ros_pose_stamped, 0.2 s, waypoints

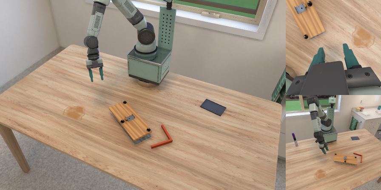R 405 -165 229, 29 27 -92, 71 -71 2, 51. Camera 1369 608 1160, -68 -32 -66, -44 90 1
pose: {position: {x: 0.4047, y: -0.1654, z: 0.2292}, orientation: {x: -0.904, y: -0.376, z: -0.191, w: 0.069}}
gripper: {position: 0.0511}

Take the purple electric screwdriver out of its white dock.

pose: {position: {x: 0.3740, y: -0.2065, z: 0.2404}, orientation: {x: -0.931, y: -0.317, z: -0.177, w: 0.050}}
gripper: {position: 0.0531}
